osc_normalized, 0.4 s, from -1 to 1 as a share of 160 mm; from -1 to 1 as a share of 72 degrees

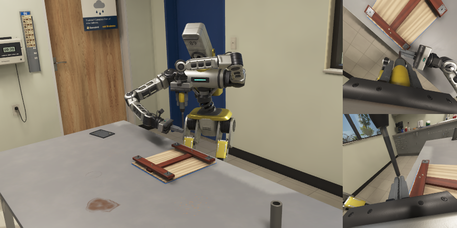R 441 -10 872, 0 97 -24, 100 0 -1, 2. L 441 2 1029, 0 0 -100, 0 -100 0, 34. Base. Camera 2179 682 1529, -88 -38 -29, -38 92 -5

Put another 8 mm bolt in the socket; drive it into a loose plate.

[0.000, 0.000, 0.000, 0.000, 0.000, 0.000, 1.00, 0.002, 0.000, -0.012, 0.000, 0.000, 0.000, 1.00, 0.000, 0.000, 0.000]
